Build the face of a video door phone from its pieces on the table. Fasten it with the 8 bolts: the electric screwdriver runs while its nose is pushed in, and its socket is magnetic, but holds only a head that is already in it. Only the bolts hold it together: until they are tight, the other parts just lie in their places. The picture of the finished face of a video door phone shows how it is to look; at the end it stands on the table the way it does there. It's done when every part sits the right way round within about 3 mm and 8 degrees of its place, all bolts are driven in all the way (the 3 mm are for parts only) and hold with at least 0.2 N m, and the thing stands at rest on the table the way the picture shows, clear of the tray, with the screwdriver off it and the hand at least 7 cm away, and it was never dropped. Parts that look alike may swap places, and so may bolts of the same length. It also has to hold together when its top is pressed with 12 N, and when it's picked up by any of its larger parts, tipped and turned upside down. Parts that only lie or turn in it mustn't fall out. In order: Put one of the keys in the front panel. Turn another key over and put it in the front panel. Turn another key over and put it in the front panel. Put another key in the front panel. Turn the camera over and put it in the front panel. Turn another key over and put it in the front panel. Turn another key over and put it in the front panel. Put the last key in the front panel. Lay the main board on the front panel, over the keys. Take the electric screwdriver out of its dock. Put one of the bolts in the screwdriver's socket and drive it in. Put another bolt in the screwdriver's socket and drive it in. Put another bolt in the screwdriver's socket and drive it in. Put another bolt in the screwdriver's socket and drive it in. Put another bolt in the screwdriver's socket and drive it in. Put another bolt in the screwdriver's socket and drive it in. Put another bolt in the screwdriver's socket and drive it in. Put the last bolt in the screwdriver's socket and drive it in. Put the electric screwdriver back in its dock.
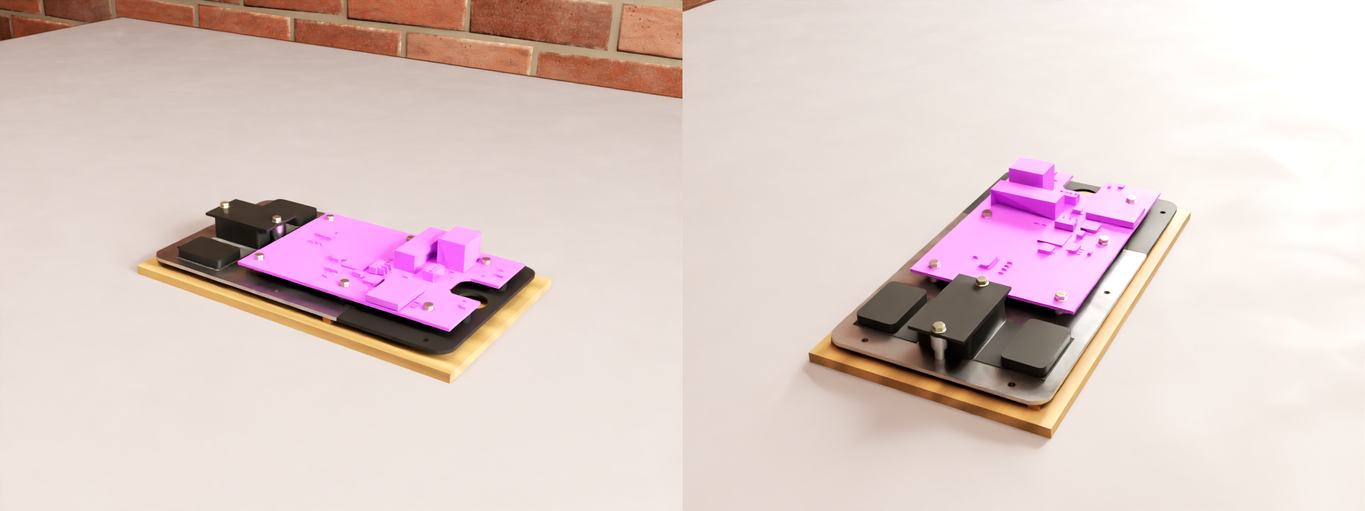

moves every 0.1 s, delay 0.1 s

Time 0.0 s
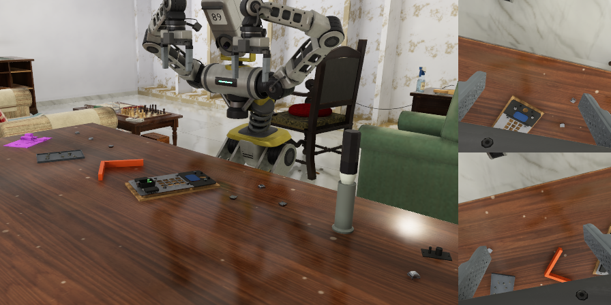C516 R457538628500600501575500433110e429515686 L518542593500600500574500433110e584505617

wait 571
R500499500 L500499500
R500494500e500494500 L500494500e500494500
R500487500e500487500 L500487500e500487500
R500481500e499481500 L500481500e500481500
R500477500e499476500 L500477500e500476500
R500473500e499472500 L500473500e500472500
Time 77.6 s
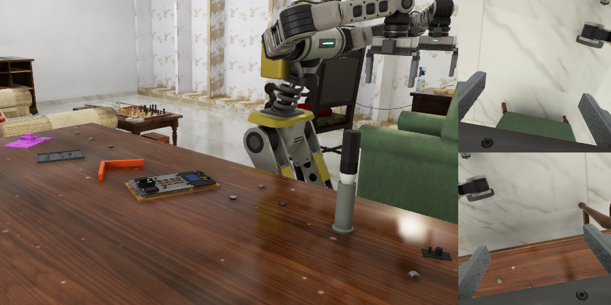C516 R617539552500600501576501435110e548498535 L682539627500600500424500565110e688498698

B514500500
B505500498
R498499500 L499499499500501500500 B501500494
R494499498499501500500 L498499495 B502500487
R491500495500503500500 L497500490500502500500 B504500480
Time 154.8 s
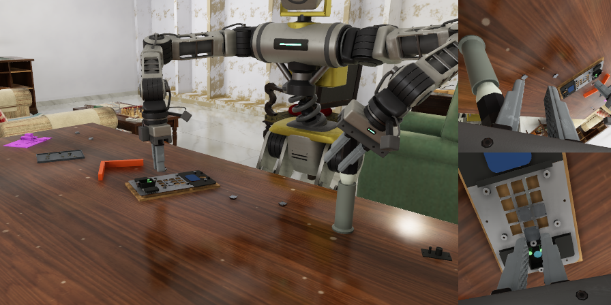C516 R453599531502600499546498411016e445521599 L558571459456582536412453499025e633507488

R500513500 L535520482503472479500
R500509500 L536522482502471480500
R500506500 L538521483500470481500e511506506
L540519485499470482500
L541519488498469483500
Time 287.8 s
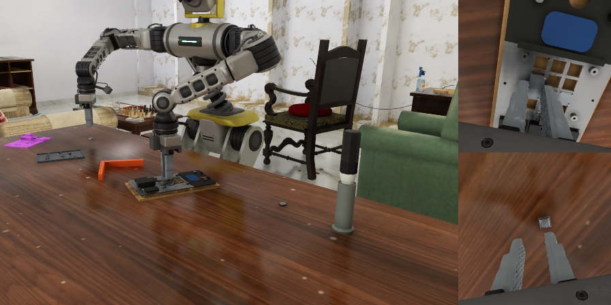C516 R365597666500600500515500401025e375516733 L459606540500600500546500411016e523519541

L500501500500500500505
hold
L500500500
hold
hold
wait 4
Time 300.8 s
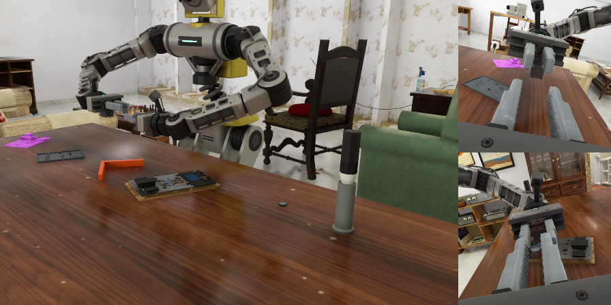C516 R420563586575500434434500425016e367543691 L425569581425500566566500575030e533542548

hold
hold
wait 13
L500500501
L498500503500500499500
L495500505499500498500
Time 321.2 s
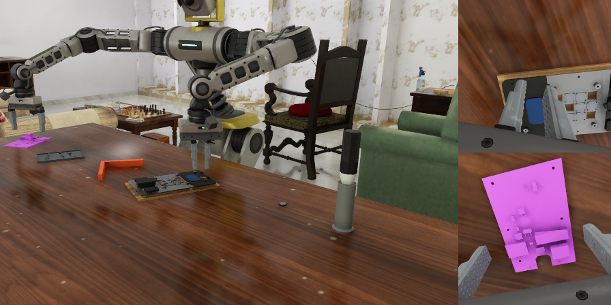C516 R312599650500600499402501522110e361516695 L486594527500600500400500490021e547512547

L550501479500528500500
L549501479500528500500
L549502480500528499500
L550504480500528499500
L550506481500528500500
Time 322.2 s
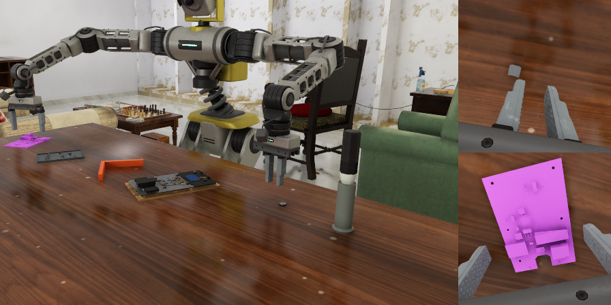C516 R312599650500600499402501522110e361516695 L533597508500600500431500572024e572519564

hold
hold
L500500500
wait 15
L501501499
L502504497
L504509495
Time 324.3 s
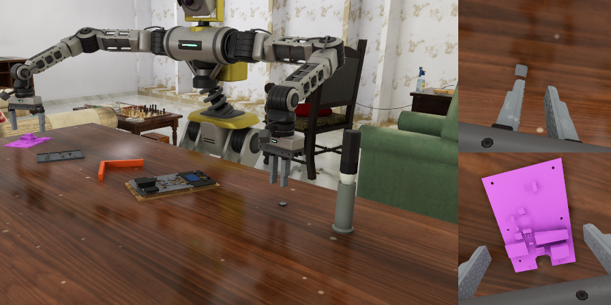C516 R312599650500600499402501522110e361516695 L534598507500600500432500573024e572519564

L505514492
L506516491
L505517493
L504515495
L502512497
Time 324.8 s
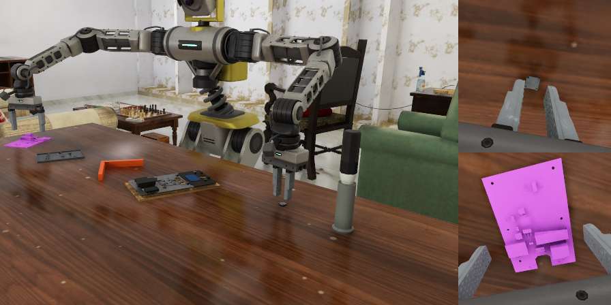C516 R312599650500600499402501522110e361516695 L536605504500600501432499573024e569519560

L500509499
L500506500
L500503500
hold
hold
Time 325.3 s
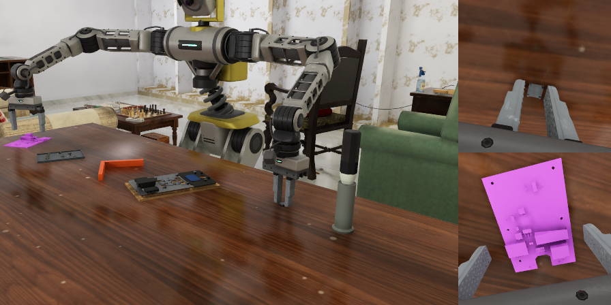C516 R312599650500600499402501522110e361516695 L537609503500600500432500573024e567519559

L500500500500500500486
hold
hold
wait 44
L500498500
L500494500
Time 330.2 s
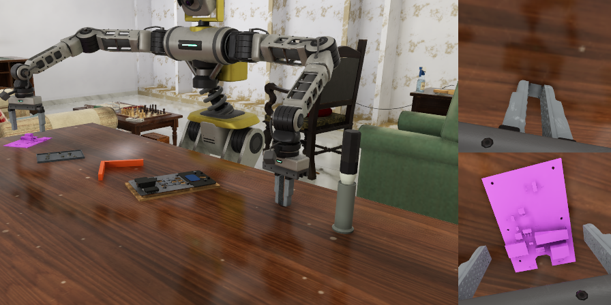C516 R312599650500600499402501522110e361516695 L537609503500600500432500573016e567519559

L499488501
L498482501
L492479503500501500500
L483478507500502500500
L473481512500503500500
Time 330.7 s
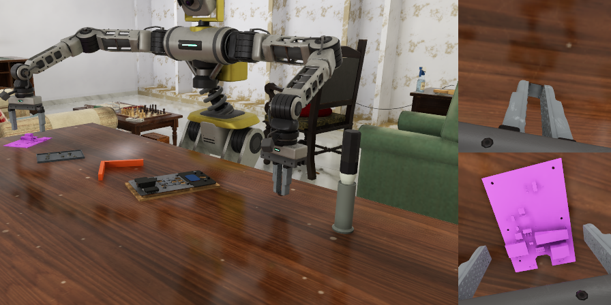C516 R312599650500600499402501522110e361516695 L533600505500600500433500574016e570519561

L465485515500503500500
L459489517500504500500
L456492519501505500500
L454495521501505500500
L453497523500505500500
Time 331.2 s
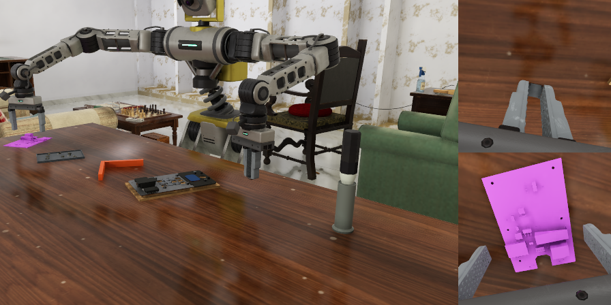C516 R312599650500600499402501522110e361516695 L512594514500600500439500579016e565517557

L452499523500505500500
L452500523500505500500e474493482
L452500523500505501500
L452501523500505501500
L453503522501505500500e464496483
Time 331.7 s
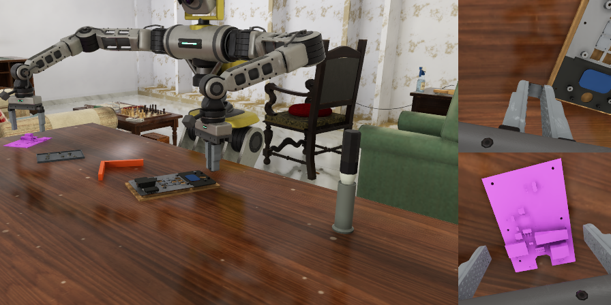C516 R312599650500600499402501522110e361515695 L486594527500600500447500585016e551515549

Re500502501 L453504521501505500500
L458506519500504501500e462498488
R500500501501500500500 L465508516500503501500
L473509511500503501500
L483515508
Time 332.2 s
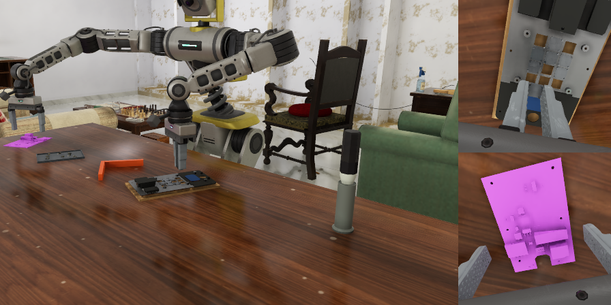C516 R311599651500600500402500522110e361516695 L467597536500600501452499588016e535514543

L491516504
L498514501
L501511500
L500507500
L500504500
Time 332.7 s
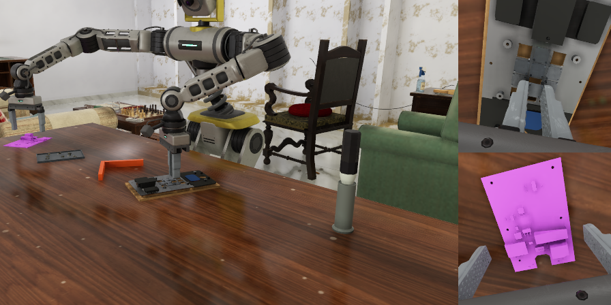C516 R312599651500600500402500522110e361516695 L464604537499600501453499588016e529518542

hold
hold
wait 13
L500501500500500499500
L500503500
L500504500
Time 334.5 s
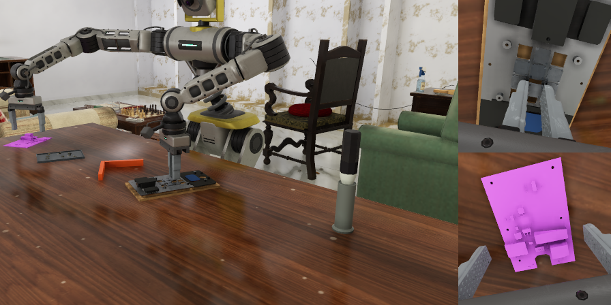C516 R312599651500600500402500522110e361516695 L464605537500600501453500588016e528518542

L500504499
L500502499500500500515
L500501500500500499505
hold
hold
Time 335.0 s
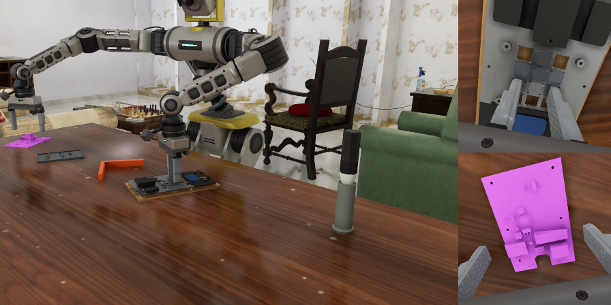C516 R312599651500600500402500522110e361516695 L464606537501600501453500588021e527519542

hold
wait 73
R500501500
R500503500
R500506499
R500510499e500509498
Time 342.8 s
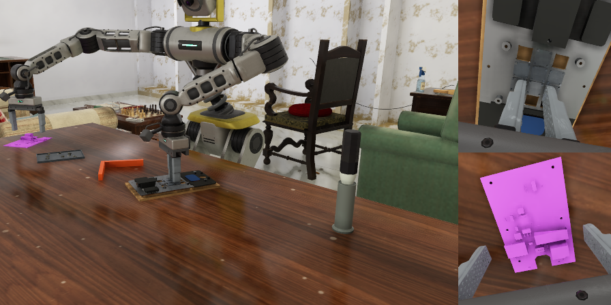C516 R312601651500600500402500522110e361517695 L464606537501600501453500588021e527519542

R500514499 Le500498500
R500516500501500500500
R500515500
R500514501
R500510500
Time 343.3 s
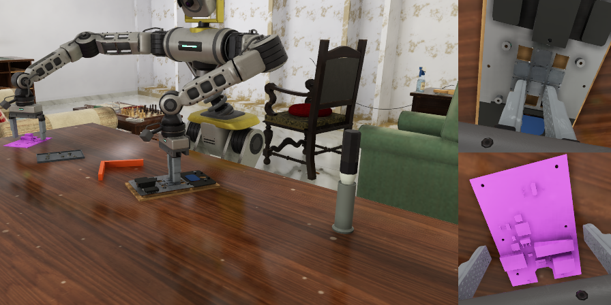C516 R311608650500600501403500522110e361521692 L464606537501600501453500588021e527518542

R500507500
R500504499
hold
hold
R500500501500500500480
hold
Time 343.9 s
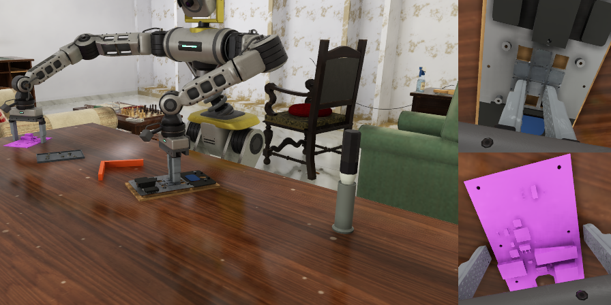C516 R312610650500600500403500522110e361522691 L464606537501600501453500588021e527518542

R500500500
hold
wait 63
R500499500 L500499500
R500495500 L500496500
R500490501 L500490500
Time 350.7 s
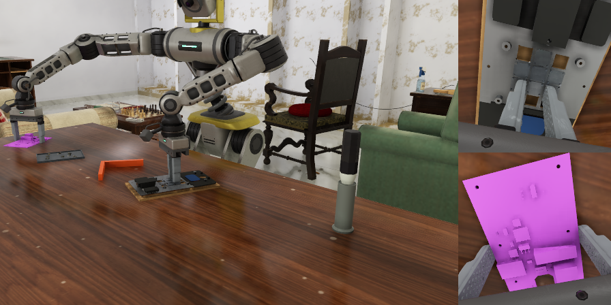C516 R312610650500600500402500522099e361522691 L464606537501600501453500588021e527518542

R500481501 L502482502
R500472501 L503475504
R500463501 L504468508
R500459500 L505465510
R499461500 L507467512
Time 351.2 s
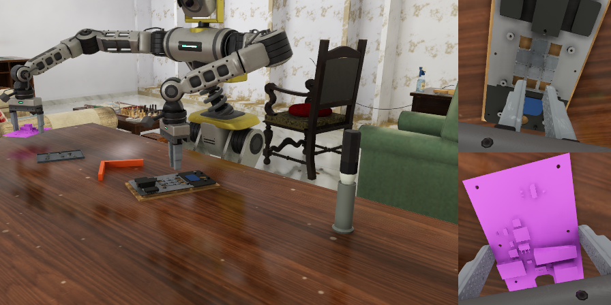C516 R312598651500600500402500522099e361516696 L465595539501600501453500588021e531514542

R500467499 L508473512500500500500
R500476499 L506482509
R500485500 L504490506
R499493500
hold
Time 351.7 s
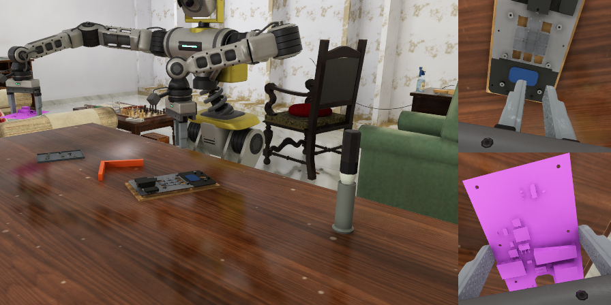C516 R311583651500600500402500522099e362511699 L468583544501600500453500588021e538510544

L499500500
hold
hold
hold
B500500499
R500500503 L498500500 B498500493
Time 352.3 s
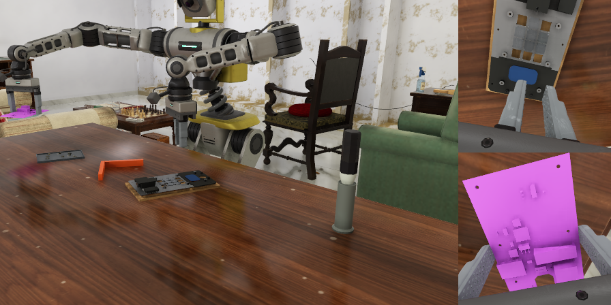C516 R311583651500600500403500522099e362511699 L468583544501600500453500588021e537510544

R500500511500501500500 L493500501500502500500 B494500482
R499500522500504500500 L486499503500504500500 B490500469
R499500530500505500500 L481499505500505500500 B487500457
R500500532500505500500 L479500506500505500500e477495497 B484501447
R503500531499505500500 L480500506500505500500 B482501438
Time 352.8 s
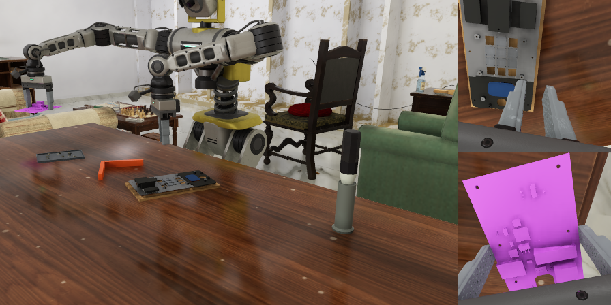C516 R315583681500600501407500537099e369511718 L453583551501600501468500595021e525510542

R505499528500505500500 L483500507499504500500 B480502431
R505500524500504500500 L485500507499504501500 B478502426
R505500518500503500500 L488500506500503501500 B477502423
R505499514500502500500 L492499505500502500500 B477501421
R503500508 L495500504500502500500 B477501422
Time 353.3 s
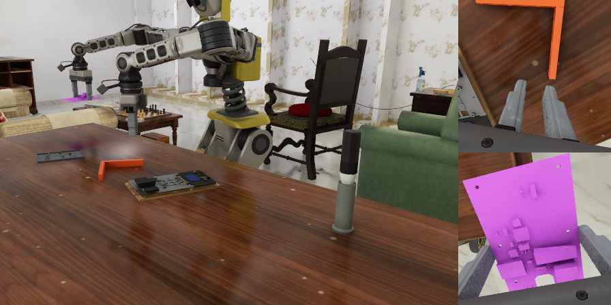C516 R339583745500600500425500566099e402512762 L426583576501600500501500600021e492508545

R501500502 B478501425
R498499496 L503500498500499500500 B479502430
R495499490501499500500 L506500494500498500500 B481502437
R491500486501497500500 L507500490500497500500 B484501446
R487500483500496500500 L509500488500497500500 B487500456
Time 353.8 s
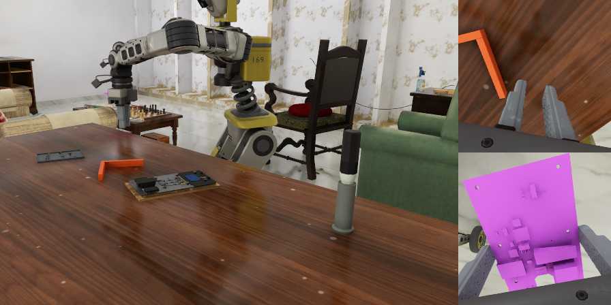C516 R375583787500600500444500583099e445511790 L415583602501600499527500596021e467509557

R484500480500496500500 L510500486500496500500 B490500467
R481499477500496500500 L512500484500495500500 B494500479
R479499475500495500500 L514500482501495500500 B497500491
R479500475500494500500 L513501482501495500500 B492500499
R484500479501495500500 L511501486500496500500 B482500501
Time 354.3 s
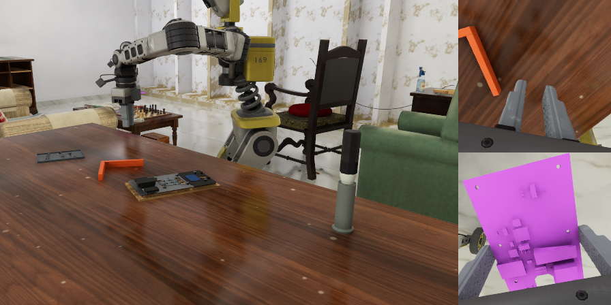C516 R377583785501600500443500582099e447511788 L420583601501600500526500597021e472510554

R492498487 L509499492499497500500 B477500500
R497499495 L505499497 B483500500
R497501498499499500500 L500500498500499500500 B494500502
R495502495 L500502497 B501500508
R493500491500498500500 L504501495500498500500 B502500515
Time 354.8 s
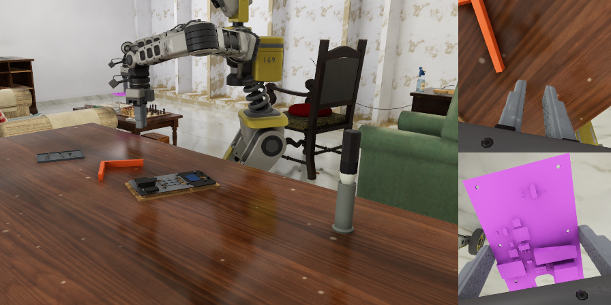C516 R379583781500600500440500580099e449511785 L430583598501600500522500598021e483510553

R491499487501498500500 L508500492500497500500 B501500523
R490499485500497500500 L510499490500497500500 B500500530
R489500482500496500500 L510500490500497500500 B500500538
R490500482500497500500 L510500490500497500500 B499500544
R491499482500497500500 L511500491500497500500 B499500551
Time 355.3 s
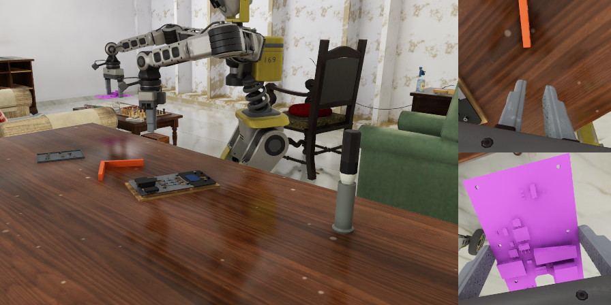C516 R363583755501600500427500568099e431511770 L445583584501600500504500600021e505511548

R492499483500497501500 L511500492500497500500 B500500556
R493500484500497501500 L510500493500497500500 B500500562
R494500485500497500500 L509500494500497500500 B500500567
R496500485500497500500 L509500495500497500500 B500500572
R497499486 L509500496 B500500575
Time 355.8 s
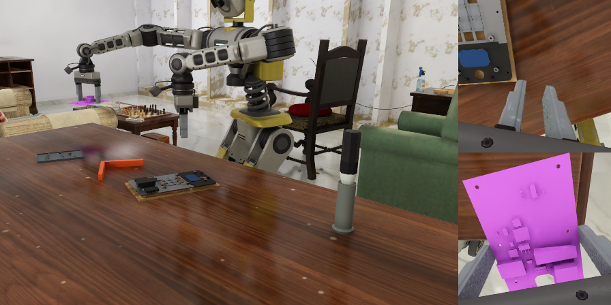C516 R347583707500600500410500544099e410512740 L475583566501600500475500597021e542512548

R498500488500498500500 L508500497500498500500 B500500579
R499499489500498500500 L507500498500498500500 B500500582
R500500491 L506500499 B500500584
R500500493500499501500 L505500499500499500500 B500500585
R500500495 B500500585
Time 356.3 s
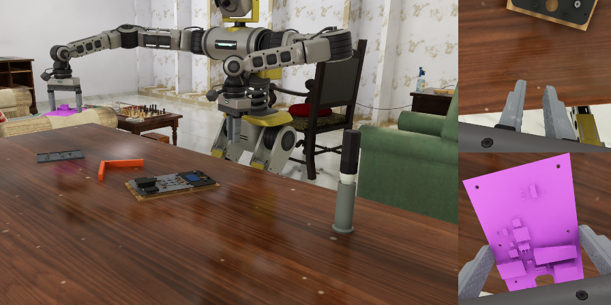C516 R347583649500600500401500513099e396512699 L513583558500600500445500584021e584513563

R501499497500499500500 L502500500 B500500585
B500500585
R500500500 B500500584
R499500501 L499500500 B500500582
R498500503 L498500500 B500500580
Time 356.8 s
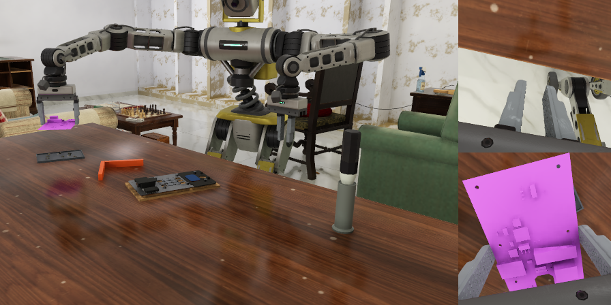C516 R362583601500600501401500484099e395512667 L547583561500600500424500565021e611513583

R497499505500501500500 L496500499 B500500576
R496499507500502500500 L495500498500501500500 B500500572
R494500509500502500500 L493500497500502500500 B500500568
R493500510499502500500 L493500497500502500500 B500500563
R492500510499502500500 L492500496500502500500 B500500557
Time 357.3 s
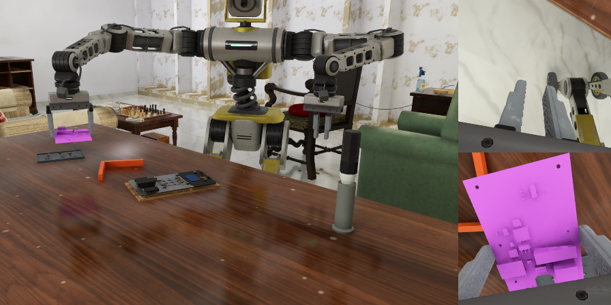C516 R388583563500600500409500458099e402512631 L577583573500600500409500542021e634513614

R490500511500502500500 L491500496501502500500 B500500551
R489500512500503500500 L490500495501503500500e492494488 B500500545
R488500512500503500500 L490500494500503500500 B500500539
R487500512500503500500 L490499493499503499500 B500500532
R487500513500503500500 L490500493500503499500 B500500525
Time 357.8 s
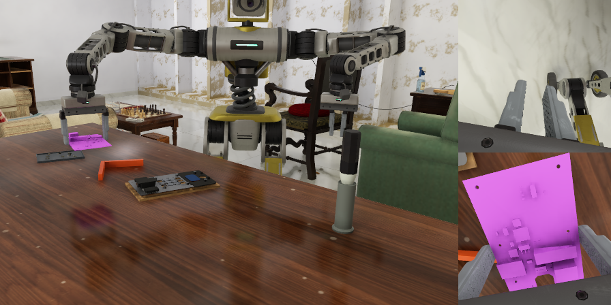C516 R401583549500600500414500448099e406511619 L588583580500600501405500531021e639511627

R485500514500503500500 L489500492500503500500 B500500517
R484500515500503500500 L488500492500503500500 B500500509
R484500515500504500500 L488500492500504500500 B503500503
R487500513 L489500492500504500500 B512500500
R491500508501502500500 L492500494 B521500500
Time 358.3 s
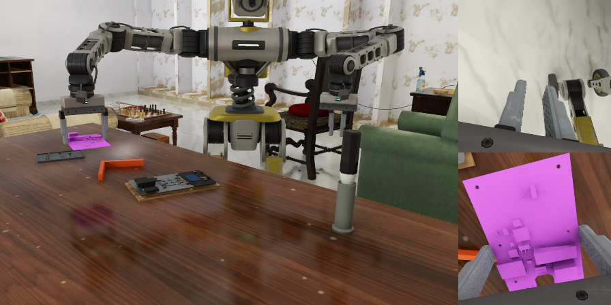C516 R397582551500600500413500451099e402511620 L585582577501600501406501535021e637510623

R495501503 L496501496 B521500500
R498500502501501500500 B512500499
R497499505 L498499500500501500500 B504500493
R492498509499502500500 L493498497500502500500 B504500482
R485500515499504500500 L487500492500504500500 B508500469
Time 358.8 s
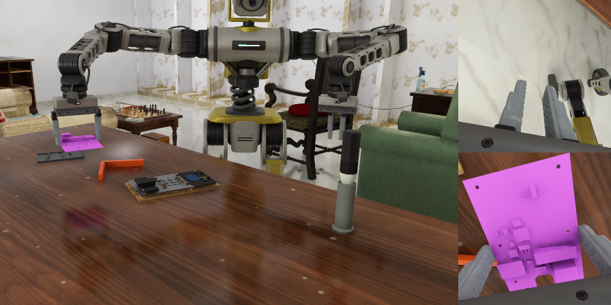C516 R392582550500600501411500455099e399511619 L581582567501600501408500538021e634510611

R480501520500505500500 L483501489500505500500 B512499457
R480501524500505499500 L481500490500505500500 B515499447
R482500525500505499500 L481499491500505500500 B518499438
R485500523500505500500 L483500493500504500500e486496489 B520499431
R489500520501504500500e496500517 L486500495500504500500 B522499426
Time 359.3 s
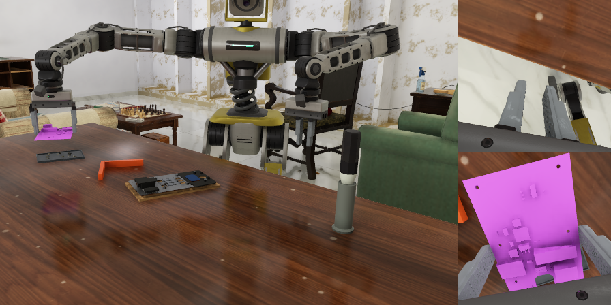C516 R362583583500600500402500483099e387513649 L548583545501600501422500563021e610509574

R493500517501503500500 L488499497499503500500e491498494 B523498423
R496500512500502500500 L491500498499502501500 B523498421
R497501508 L495502500500501500500 B522498422
R499498502 B521499425
R501499497 L502500500 B520499430
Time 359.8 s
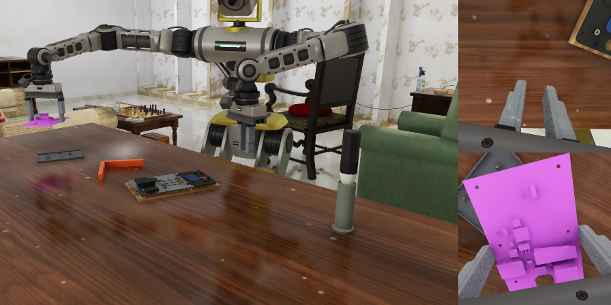C516 R343583621500600500401500512099e385513674 L509583531501600500444500583021e581509545

R502500491500499500500 L507500499500499500500 B519499436
R501500486500497500500 L511500499500498500500 B516499445
R501500480500496500500e496494483 L513500499500496500500 B513499455
R501499475500496500500 L517500498500496500500 B510500466
R501500472501496501500 L519500497500495501500 B506500478
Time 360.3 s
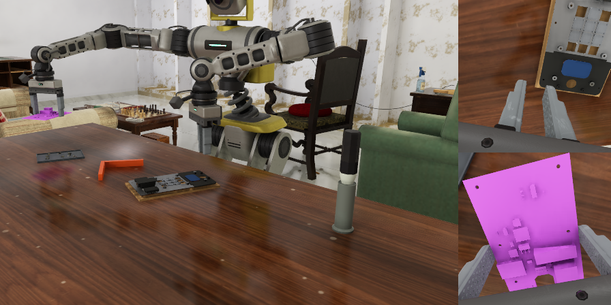C516 R335583643501600500404501528099e387511690 L484582526501600500459501591021e553508524

R501500469501495501500 L522501496500495500500 B503500490
R501499468500495500500 L522500496500495500500 B504500498
R501499473499496500500 L518500497500496500500 B507500501
R500500482500497500500 L511500498500497500500 B507500500
R500500492500498500500 L505500500
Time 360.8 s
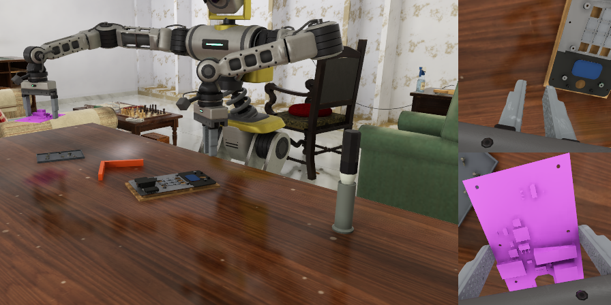C516 R333583630500600501403500523099e383511679 L490583523501600500454500589021e559509523

hold
R501499500 L501500500
hold
hold
hold
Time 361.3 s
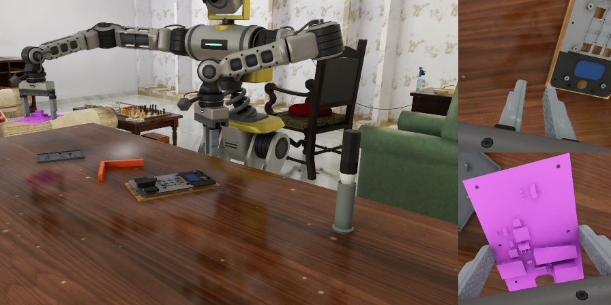C516 R333583629500600500402500522099e383511678 L490583523501600500454500589021e559509523

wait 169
R501500499 L500499500
R505500497500501500500 L500496500
R512500493500502500500 L501491500
R520501487500504500500 L502485499500499500500
R528502482500505500500 L505480496500497500503
R536502477500506500500 L511476492500493500500
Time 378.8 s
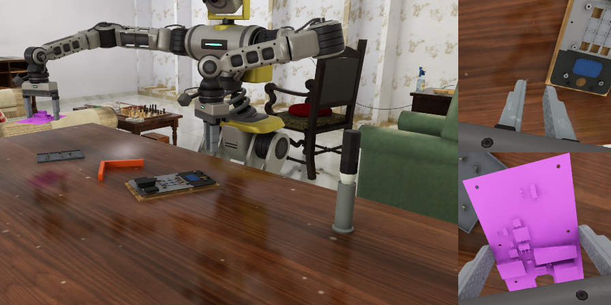C516 R340583625500600501403500526099e384511680 L491578522501600500453500588021e561507523

R542502475500507500500 L518474488500488500504
R545502473500508500500 L527476483500483500500
R546502473500508500500e499495491 L533478479500479500506
R546502471499508500500 L538479476500476500500
R545502471499508500500 L540480474500475500506
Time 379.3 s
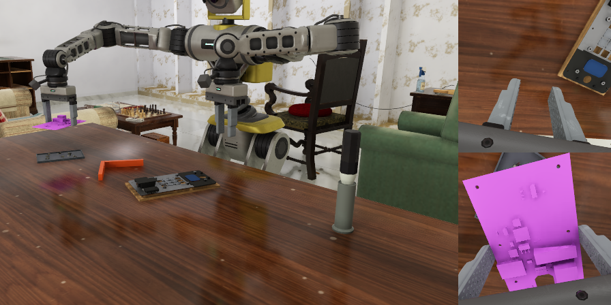C516 R362584611500600501408499539099e383509676 L504565514500600500430500571034e576507529

R546502471500508499500 L540482474500474500500
R546501470500508499500e500495473 L540481474500474500505
R545501470500508500500 L541481474500474499500
R544501470500508500500 L542481473500475499506
R545502470500508499500 L541481472500476500500
